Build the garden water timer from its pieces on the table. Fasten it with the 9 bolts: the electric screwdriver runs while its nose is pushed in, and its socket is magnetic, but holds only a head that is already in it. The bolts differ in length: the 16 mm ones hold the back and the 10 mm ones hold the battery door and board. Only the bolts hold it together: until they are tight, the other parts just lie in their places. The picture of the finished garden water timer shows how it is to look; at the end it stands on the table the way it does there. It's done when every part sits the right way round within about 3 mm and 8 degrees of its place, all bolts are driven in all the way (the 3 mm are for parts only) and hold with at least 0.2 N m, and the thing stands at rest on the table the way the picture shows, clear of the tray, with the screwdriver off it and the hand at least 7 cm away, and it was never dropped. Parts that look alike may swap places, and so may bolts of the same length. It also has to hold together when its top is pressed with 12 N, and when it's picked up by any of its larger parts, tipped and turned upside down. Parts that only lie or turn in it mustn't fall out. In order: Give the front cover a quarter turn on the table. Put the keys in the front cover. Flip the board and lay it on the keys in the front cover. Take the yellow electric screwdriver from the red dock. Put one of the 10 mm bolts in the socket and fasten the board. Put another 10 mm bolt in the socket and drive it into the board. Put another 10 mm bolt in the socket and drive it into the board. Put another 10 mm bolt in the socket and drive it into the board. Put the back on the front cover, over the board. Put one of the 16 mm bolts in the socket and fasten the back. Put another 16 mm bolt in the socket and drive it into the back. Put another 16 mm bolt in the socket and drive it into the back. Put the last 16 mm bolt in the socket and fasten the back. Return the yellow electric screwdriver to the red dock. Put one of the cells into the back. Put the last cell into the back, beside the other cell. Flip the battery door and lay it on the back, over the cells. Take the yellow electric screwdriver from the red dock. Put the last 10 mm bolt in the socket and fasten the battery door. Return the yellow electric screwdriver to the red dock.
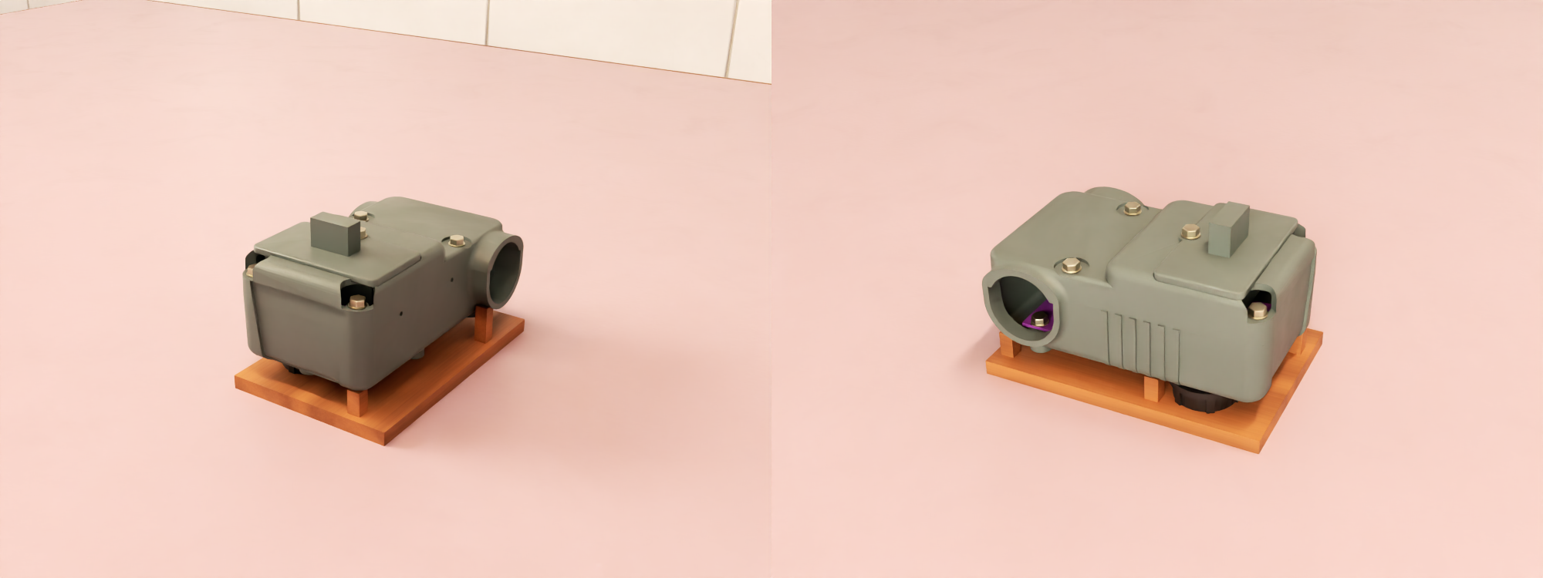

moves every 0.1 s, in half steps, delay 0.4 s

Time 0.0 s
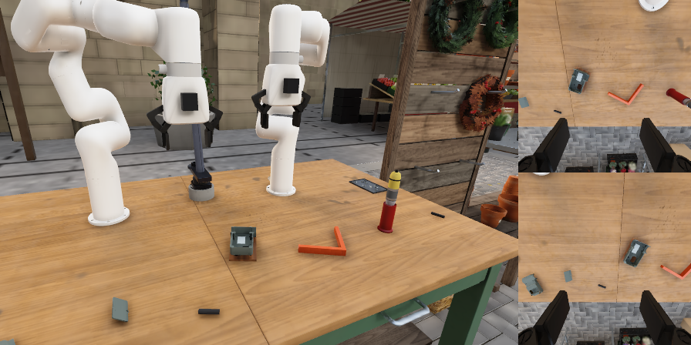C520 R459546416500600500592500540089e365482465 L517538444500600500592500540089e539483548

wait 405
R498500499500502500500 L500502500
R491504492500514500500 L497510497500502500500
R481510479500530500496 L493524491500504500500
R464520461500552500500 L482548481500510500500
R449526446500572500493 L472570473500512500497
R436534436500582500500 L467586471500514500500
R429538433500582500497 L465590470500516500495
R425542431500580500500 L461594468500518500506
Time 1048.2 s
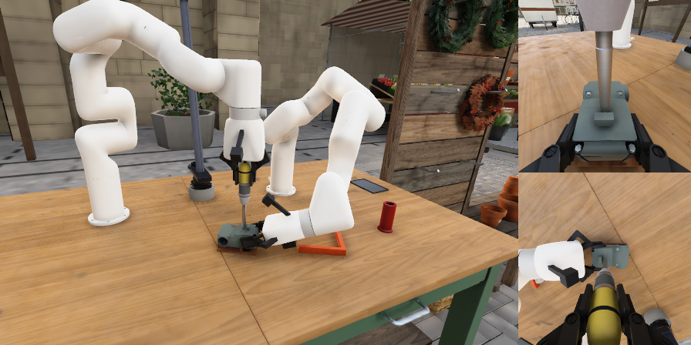C520 R493570425501600500401501515031e394483458 L495612425407534514515500599062e569513486

hold
hold
hold
hold
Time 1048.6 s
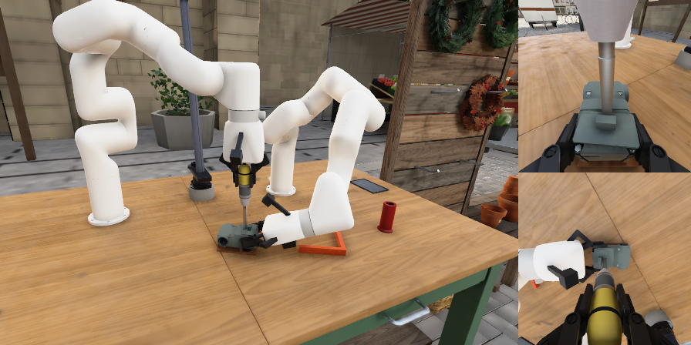C520 R493571425502600500401502515031e394483458 L495612425407534514515500599062e569513486

hold
hold
hold
hold
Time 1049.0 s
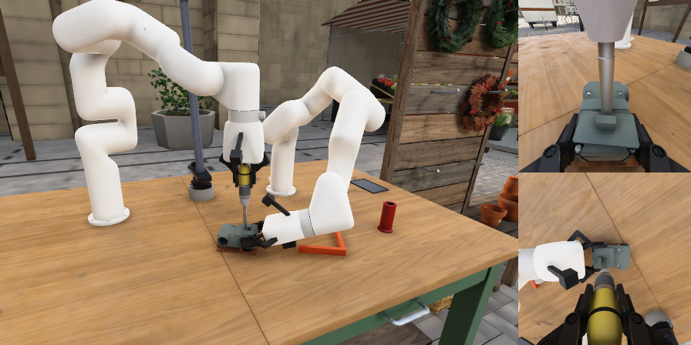C520 R493571425502600500401502515031e394483458 L495612425407534514515500599062e569513486

hold
hold
hold
hold
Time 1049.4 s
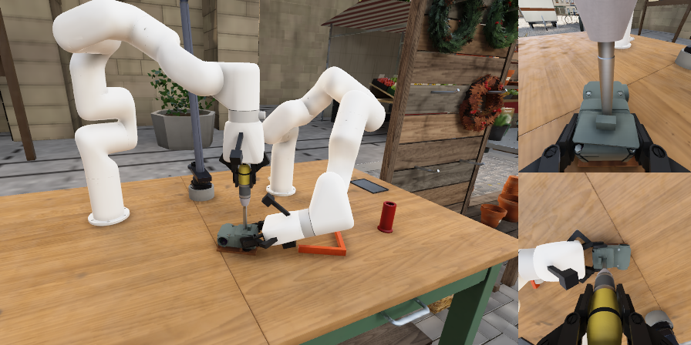C520 R493571425502600500401502515031e394483458 L495612425407534514515500599062e569513486

hold
hold
hold
hold
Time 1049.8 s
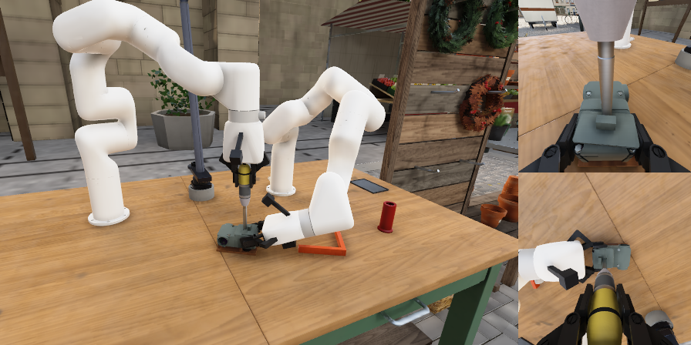C520 R493571425502600500401502515031e394483458 L495612425407534514515500599062e569513486

hold
hold
hold
hold
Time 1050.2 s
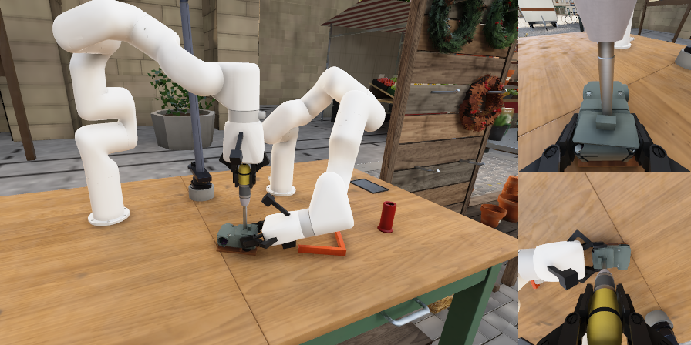C520 R493571425502600500401502515031e394483458 L495612425407534514515500599062e569513486

hold
hold
hold
hold
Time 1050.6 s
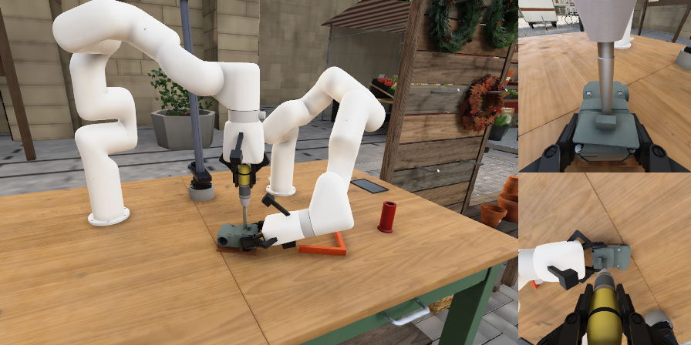C520 R493571425502600500401502515031e394483458 L495612425407534514515500599062e569513486

hold
hold
hold
hold
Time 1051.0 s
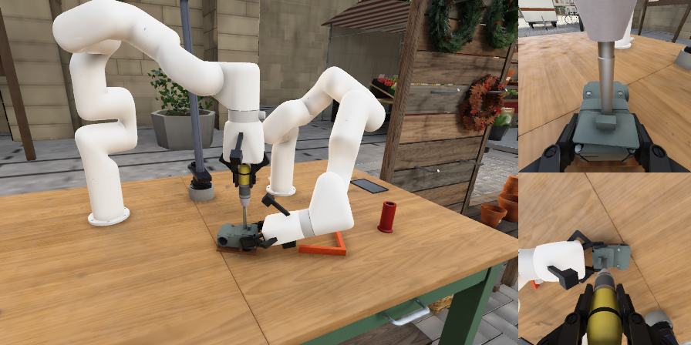C520 R493571425502600500401502515031e394483458 L495612425407534514515500599062e569513486

hold
hold
hold
hold
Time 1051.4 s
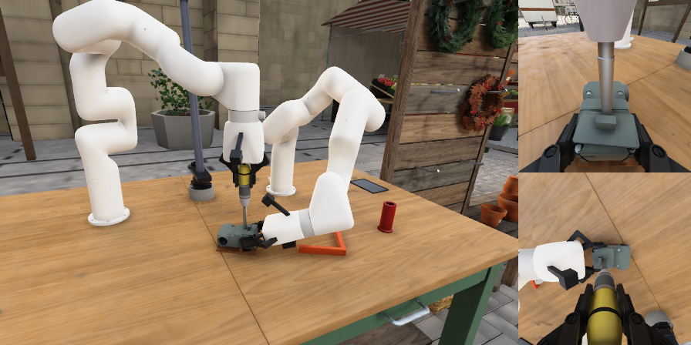C520 R493571425502600500401502515031e394483458 L495612425407534514515500599062e569513486

hold
hold
hold
R495512502
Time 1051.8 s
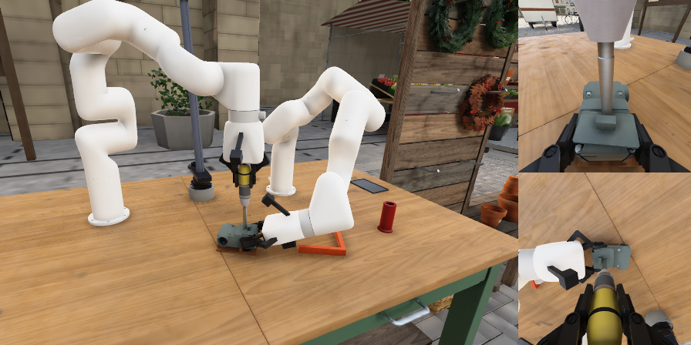C520 R493571425502600500401502515031e394483458 L495612425407534514515500599062e569513486

R495510502
R496508500
R494506499
R494506499
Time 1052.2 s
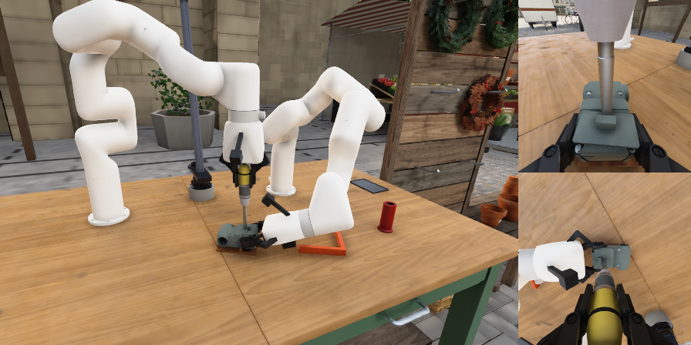C520 R493571425502600500401502515031e394483458 L495612425407534514515500599062e569513486

R496504500
R496504500
R496502500
R496502500
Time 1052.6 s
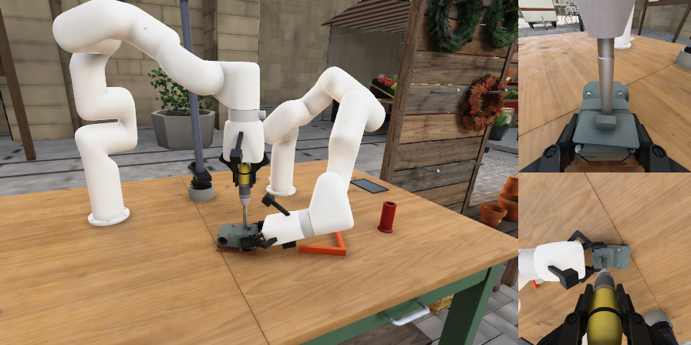C520 R493571425502600500401502515031e394483458 L495612425407534514515500599062e569513486

R496500500
hold
hold
R494500499
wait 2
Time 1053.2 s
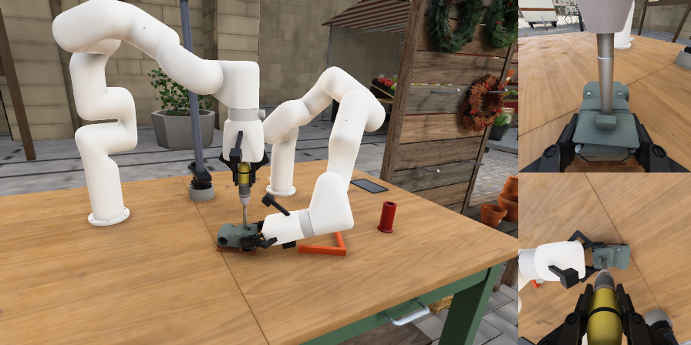C520 R493570425502600500401502516031e393483458 L495612425407534514515500599062e568513486

hold
hold
hold
hold
hold
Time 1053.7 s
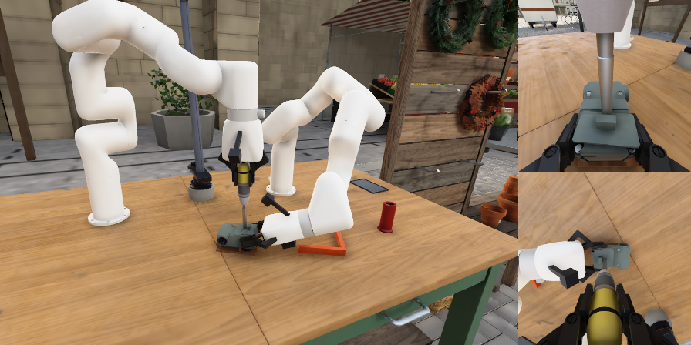C520 R493570425502600500401502516031e393483459 L495612425407534514515500599062e568513486

hold
hold
hold
hold
hold
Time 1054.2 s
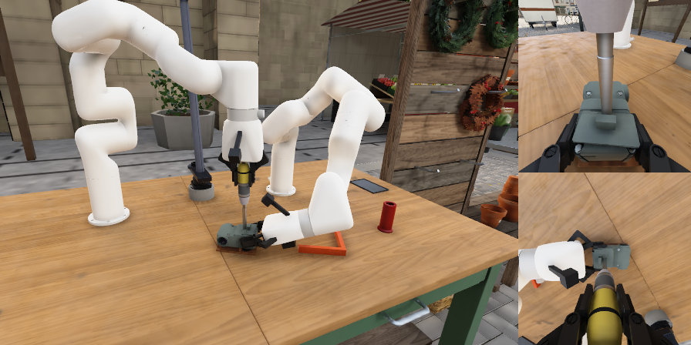C520 R493570425502600500401502516031e393483459 L495612425407534514515500599062e568513486

hold
hold
hold
hold
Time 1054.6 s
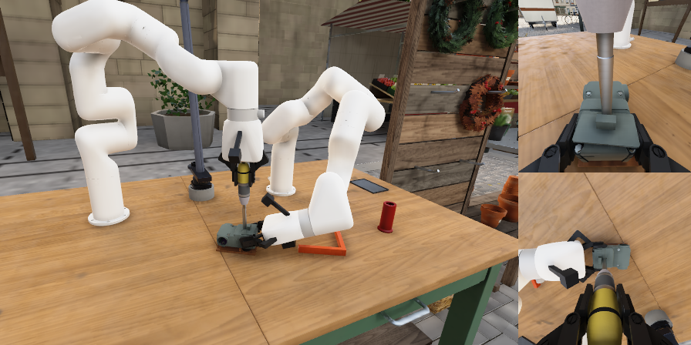C520 R493570425502600500401502516031e393483459 L495612425407534514515500599062e568513486

hold
hold
hold
hold
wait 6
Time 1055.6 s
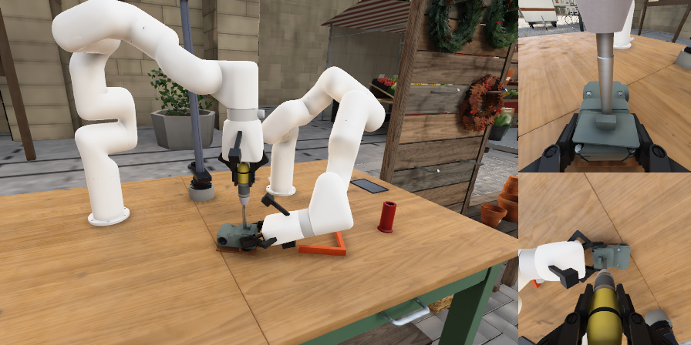C520 R493570425502600500401502516031e393483459 L495612425407534514515500599062e568513486

hold
hold
hold
hold
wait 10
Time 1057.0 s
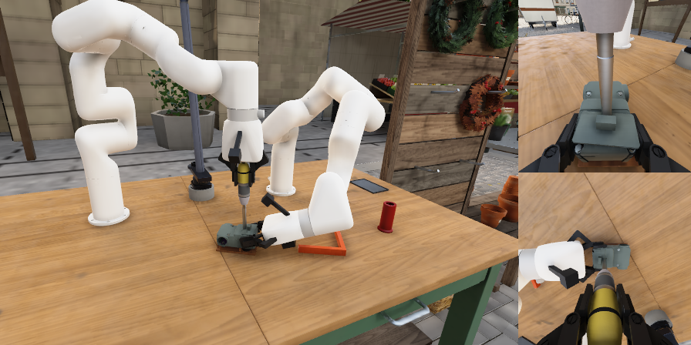C520 R493570425502600500401502516031e393483459 L495612425407534514515500599062e568513486

hold
hold
hold
hold
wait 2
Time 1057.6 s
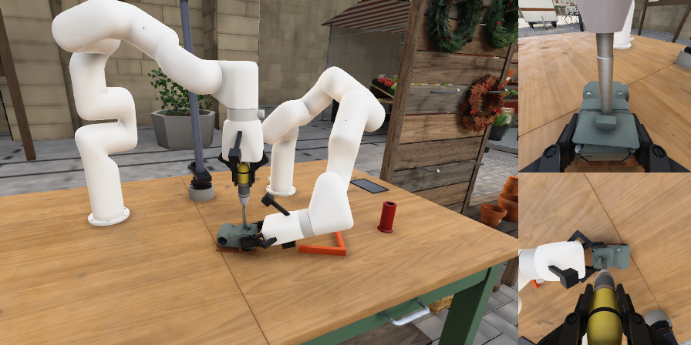C520 R493570425502600500401502516031e393483459 L495612425407534514515500599062e568513486

hold
hold
hold
hold
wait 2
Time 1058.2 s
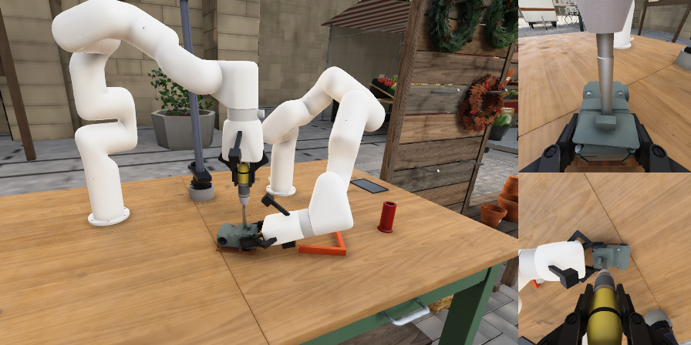C520 R493570425502600500401502516031e393483459 L495612425407534514515500599062e568513486

hold
hold
hold
hold
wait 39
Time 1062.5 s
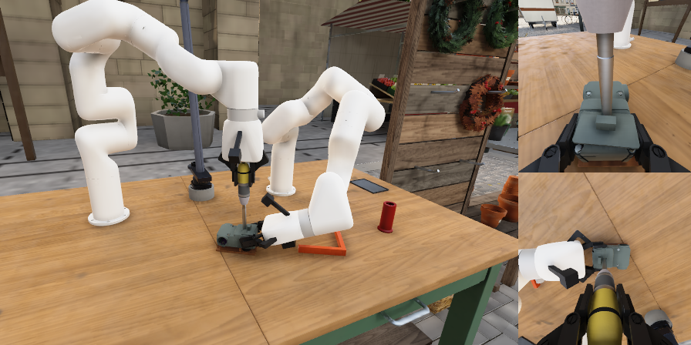C520 R493570425502600500401502516031e393483459 L495612425407534514515500599062e568513486

hold
hold
hold
hold
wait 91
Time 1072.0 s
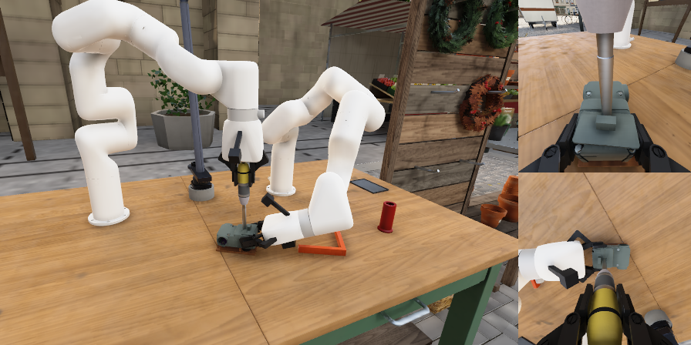C520 R493570425502600500401502516031e393483459 L495612425407534514515500599062e568513486

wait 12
R498500499
hold
R499500497
R501498498
R503498499
hold
hold
R500496500
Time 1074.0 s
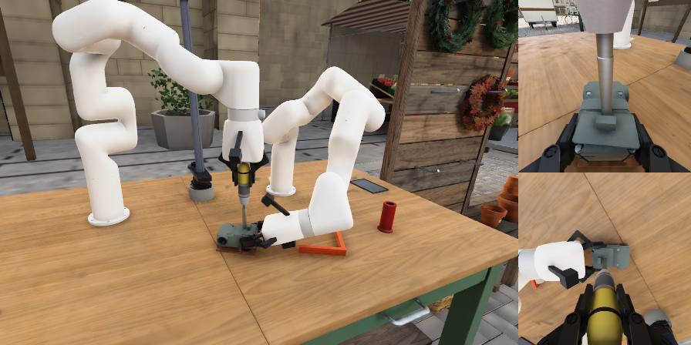C520 R493570425501600501401501516031e394483458 L495612425407534514515500599062e568513486

R500494500
R500492500
R500492500
R501494498
